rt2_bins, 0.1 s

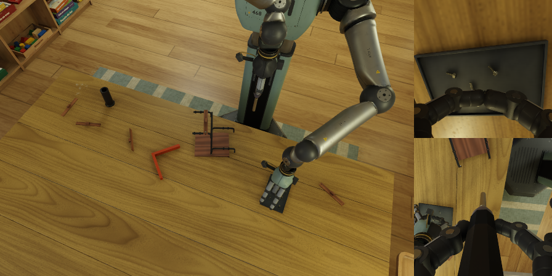R 384 39 378, 0 -2 -100, -98 -17 0, 21, tips 0 -21 144, 23 77 145, 0 18 145, -23 78 145. L 572 223 28, 12 -2 -99, -96 27 -12, 0, tips 0 10 128, 23 -84 143, 0 -6 130, -23 -86 142. Base. Camera 1101 117 1143, -50 -19 -85, -36 93 0

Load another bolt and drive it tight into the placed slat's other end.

0 128 128 128 128 128 128 242 128 128 128 128 128 128 128 128 128 128 128 128 128 128 129 129 128 106 255 128 128 128 128 128 128 128 128 128 128 128 128 128 128 128
